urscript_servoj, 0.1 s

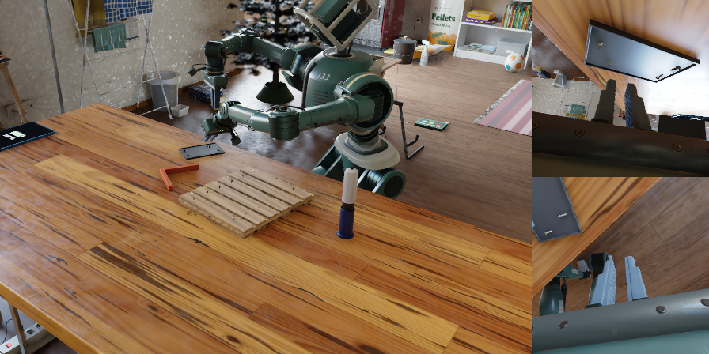R joints 110 69 -100 118 -80 95 -135, 384 -299 891, 0 -1 -100, 7 -100 1, 14. L joints 88 12 -99 94 -102 37 10, 457 -156 820, 19 -67 -71, 97 23 4, 14. Torso joints 255. Base. Camera 965 1601 1592, -34 -82 -45, -93 38 2
servoj([1.9238, 1.1975, -1.7426, 2.0602, -1.3883, 1.6625, -2.3505]) # right
rq_move(223) # right
servoj([1.5431, 0.2127, -1.7294, 1.6455, -1.7757, 0.6387, 0.1727]) # left
rq_move(223) # left
set_torso([0.255])
set_base([0.000, 0.000, 0.0000])

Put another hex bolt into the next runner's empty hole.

servoj([1.9305, 1.1956, -1.7334, 2.0566, -1.3785, 1.6752, -2.3501]) # right
servoj([1.4822, 0.1551, -1.7261, 1.5916, -1.8389, 0.5586, 0.2130]) # left
set_torso([0.249])
set_base([0.000, 0.000, 0.0003])
